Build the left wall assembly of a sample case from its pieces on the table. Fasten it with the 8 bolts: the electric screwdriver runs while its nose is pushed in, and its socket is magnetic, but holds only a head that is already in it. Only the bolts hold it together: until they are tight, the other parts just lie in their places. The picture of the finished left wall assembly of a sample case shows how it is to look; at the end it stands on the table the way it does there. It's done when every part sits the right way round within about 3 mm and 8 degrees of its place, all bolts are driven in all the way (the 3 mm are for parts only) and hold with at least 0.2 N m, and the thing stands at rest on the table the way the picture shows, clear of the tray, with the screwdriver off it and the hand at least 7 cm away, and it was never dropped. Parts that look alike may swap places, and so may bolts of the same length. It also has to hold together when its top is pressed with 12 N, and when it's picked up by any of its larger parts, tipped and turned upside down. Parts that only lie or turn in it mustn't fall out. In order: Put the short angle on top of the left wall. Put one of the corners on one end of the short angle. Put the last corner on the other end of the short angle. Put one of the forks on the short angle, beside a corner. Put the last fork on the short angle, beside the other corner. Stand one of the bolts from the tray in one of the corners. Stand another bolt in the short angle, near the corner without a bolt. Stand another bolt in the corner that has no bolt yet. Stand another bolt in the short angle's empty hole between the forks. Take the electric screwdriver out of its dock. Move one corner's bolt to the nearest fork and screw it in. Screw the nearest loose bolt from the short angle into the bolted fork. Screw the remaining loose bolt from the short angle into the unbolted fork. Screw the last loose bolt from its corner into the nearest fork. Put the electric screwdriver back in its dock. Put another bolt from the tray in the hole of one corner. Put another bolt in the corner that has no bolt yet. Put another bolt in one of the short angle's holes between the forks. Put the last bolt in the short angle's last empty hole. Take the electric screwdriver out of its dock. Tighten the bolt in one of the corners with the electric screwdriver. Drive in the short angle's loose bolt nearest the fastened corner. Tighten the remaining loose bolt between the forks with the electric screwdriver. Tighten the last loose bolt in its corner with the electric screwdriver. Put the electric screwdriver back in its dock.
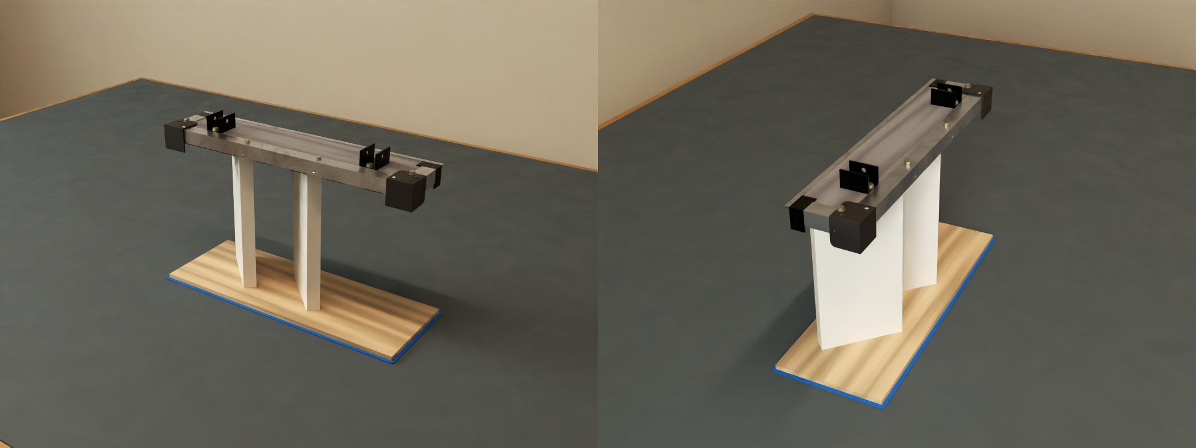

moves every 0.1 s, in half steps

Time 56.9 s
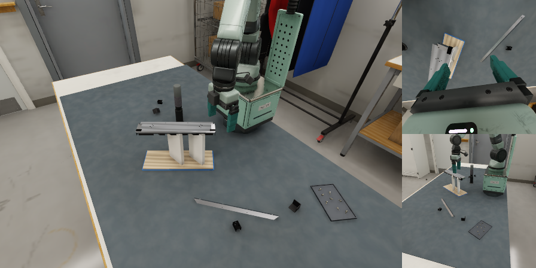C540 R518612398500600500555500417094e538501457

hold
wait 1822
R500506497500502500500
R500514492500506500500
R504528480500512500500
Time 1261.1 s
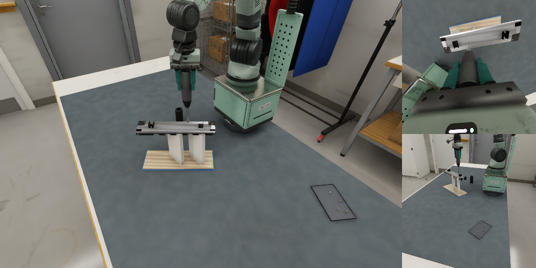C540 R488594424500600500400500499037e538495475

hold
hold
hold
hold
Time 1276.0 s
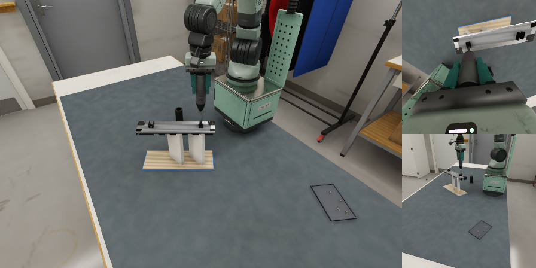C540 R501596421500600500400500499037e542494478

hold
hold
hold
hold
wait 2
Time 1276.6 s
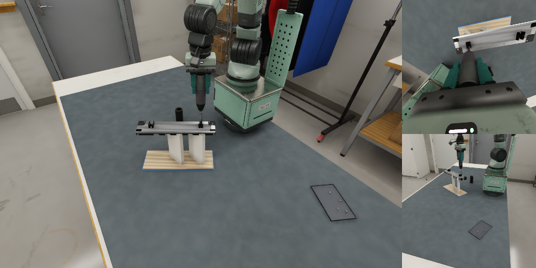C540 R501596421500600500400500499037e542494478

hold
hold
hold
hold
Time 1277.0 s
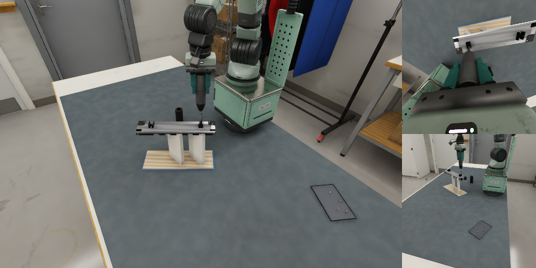C540 R501596421500600500400500499037e542494478

hold
hold
hold
hold
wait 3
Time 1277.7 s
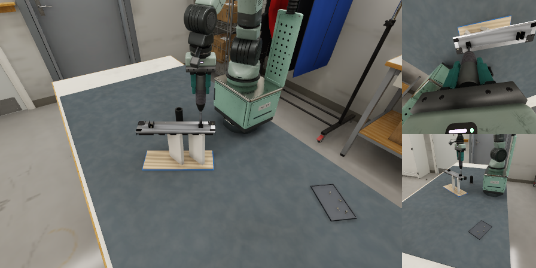C540 R501596421500600500400500499037e542494478

hold
hold
hold
hold
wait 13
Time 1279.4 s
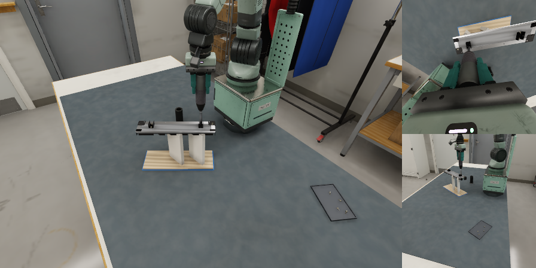C540 R501596421500600500400500499037e542494478

hold
hold
hold
hold
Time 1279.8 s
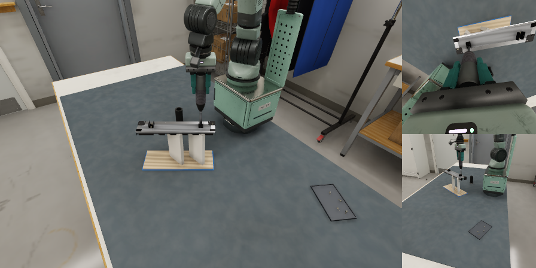C540 R501596421500600500400500499037e542494478

hold
hold
hold
hold
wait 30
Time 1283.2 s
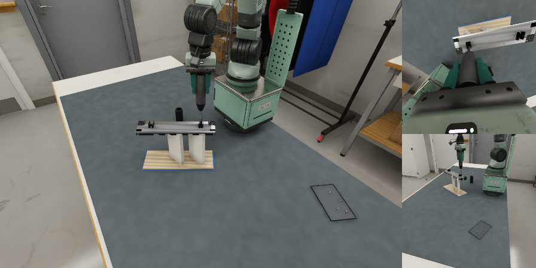C540 R501596421500600500400500499037e542494478

hold
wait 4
R500502500
R501494499
R501478499
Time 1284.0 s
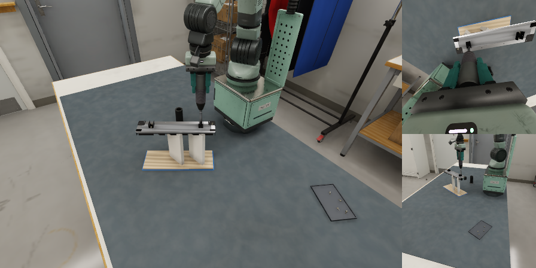C540 R501595421500600500400500499037e542494478

R501462501
R516456499
R536464498
R547478495
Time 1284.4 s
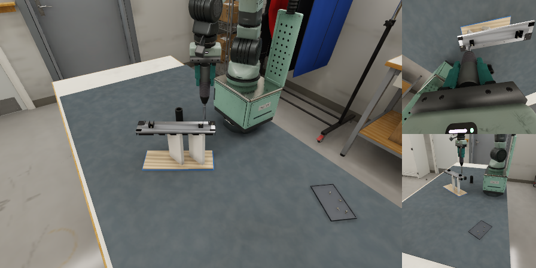C540 R505588421500600500400500499037e544493483

R541488498
R531496499
R521500500
R513502499
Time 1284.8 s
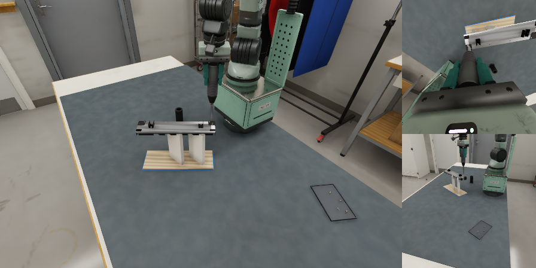C540 R511588421500600500400500499037e546493485

R507504499
hold
hold
hold
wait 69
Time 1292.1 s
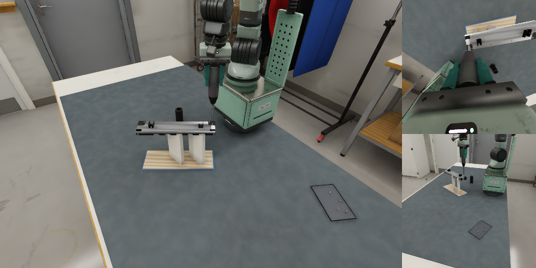C540 R512588421500600500400500499037e546493485

R506502500
R508506500
R511508501
R511510501
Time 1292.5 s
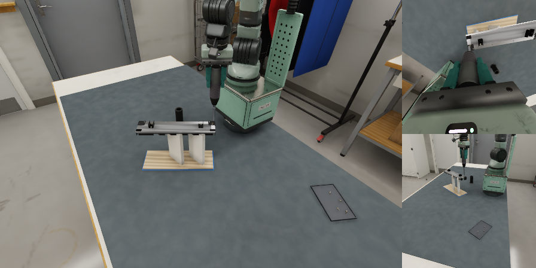C540 R514590421500600500400500499037e547493485

R513514502
R510516502
R504514499
R501510499
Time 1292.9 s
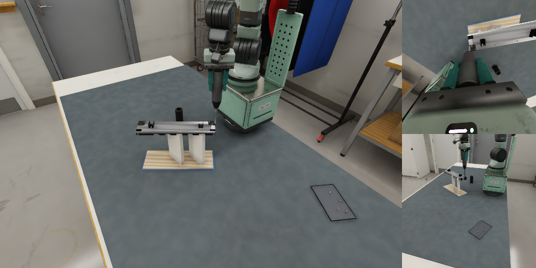C540 R515593421500600500400500499037e546493484

R500506500
R497504500
hold
R496498498
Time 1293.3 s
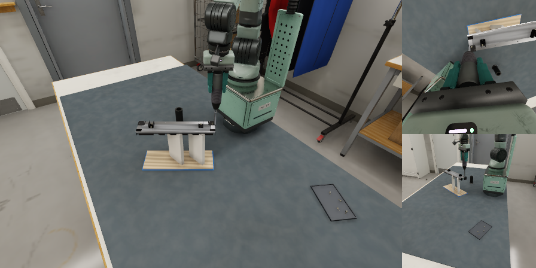C540 R515594421500600500400500499037e546493483

R494496500
hold
R496498501
hold
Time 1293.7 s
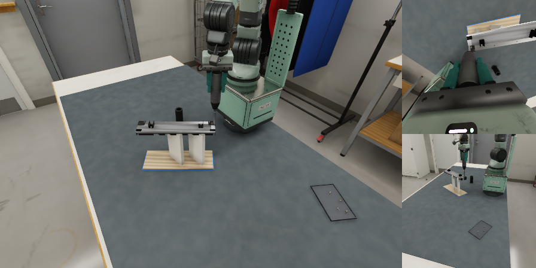C540 R514594421500600500400500499037e546493483

R496498498
hold
hold
hold
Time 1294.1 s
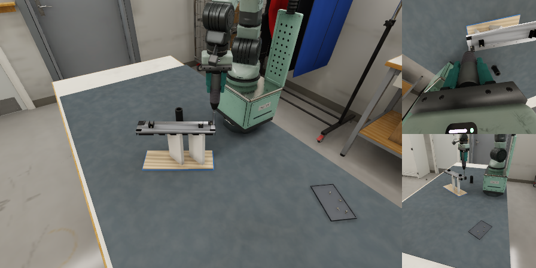C540 R514594421500600500400500499037e546493483

R501496501
R501494501
R503490500
R501488499
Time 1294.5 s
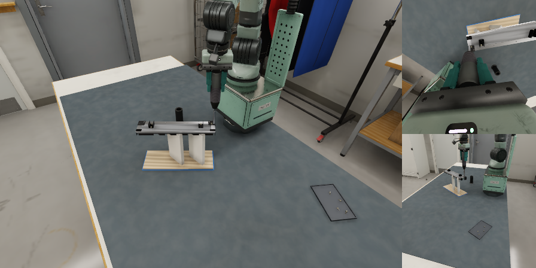C540 R514593421500600500400500499037e546493483

R497492500
R492496500
R490498498
R492500500
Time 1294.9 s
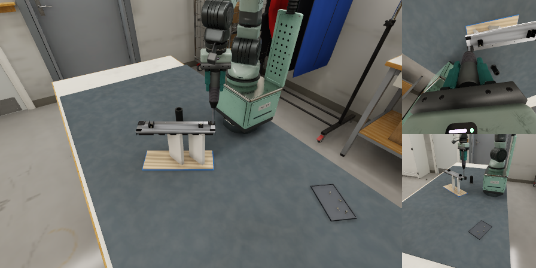C540 R512593421500600500400500499037e546493483

hold
hold
hold
hold
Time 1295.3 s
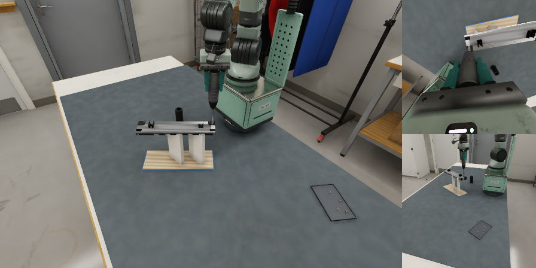C540 R512593421500600500400500499037e545493483

hold
hold
hold
hold
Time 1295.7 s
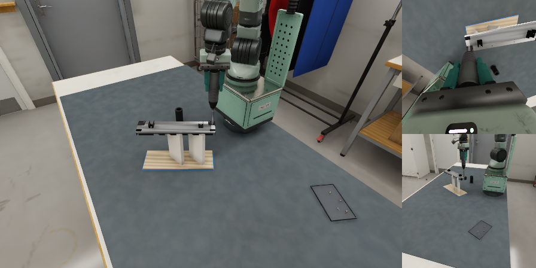C540 R512593421500600500400500499037e545493483

hold
hold
hold
R500500500
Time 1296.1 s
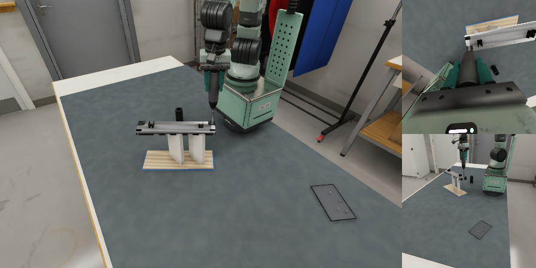C540 R512593421500600500400500499037e545493483

hold
R500500500
R500500500
R503500500
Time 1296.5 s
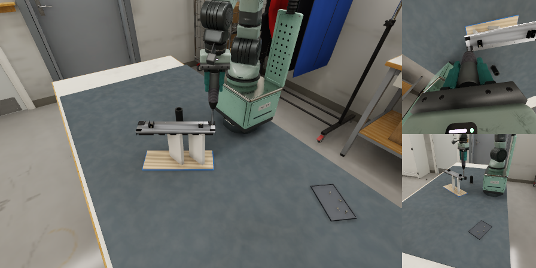C540 R512594421500600500400500499037e545493483

hold
R501498499500500500500
R500498497
R497500497
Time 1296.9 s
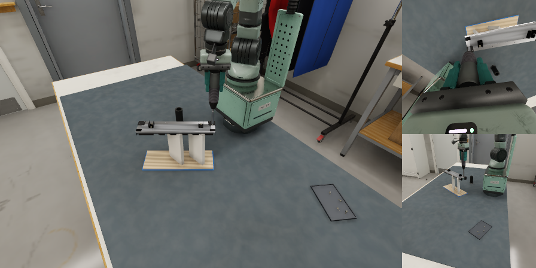C540 R512594420500600500400500499037e545493483

hold
R496498498
R496498501
hold
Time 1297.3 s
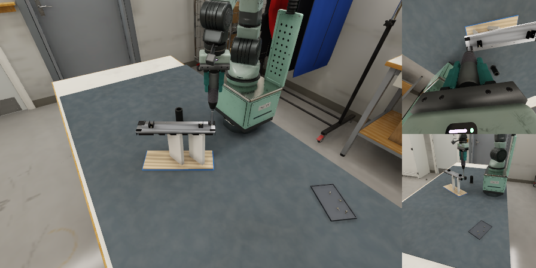C540 R512594420500600500400500499037e545493482

R498498504
hold
R501498504
hold
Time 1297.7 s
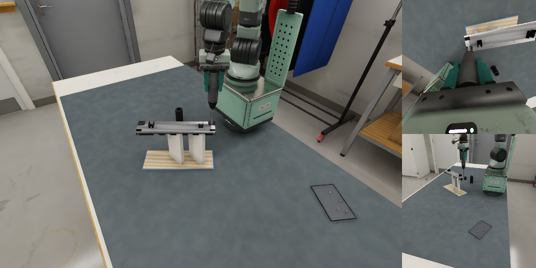C540 R512593421500600499400500499037e545493483

R503500503
R504500502
R506498500
R504500499
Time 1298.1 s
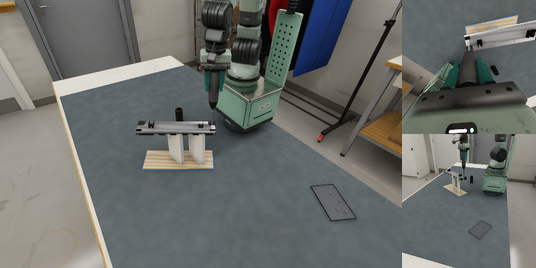C540 R512593421500600500400500499037e546493484

R502500496
R497498497
hold
R497498500
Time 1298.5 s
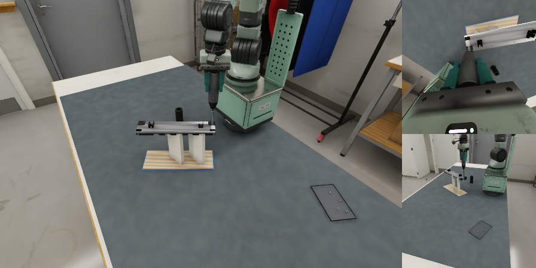C540 R512594421500600500400500499037e545493483

hold
hold
R500498500
hold
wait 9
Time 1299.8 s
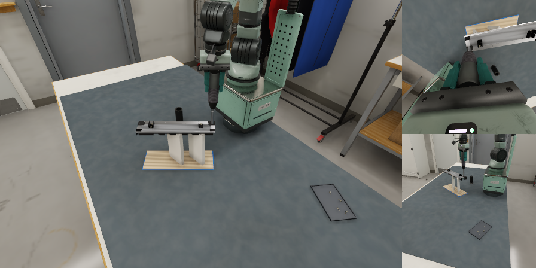C540 R512594421500600500400500499037e545493483

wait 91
R500496500
R501490499
R500480497
R496468496
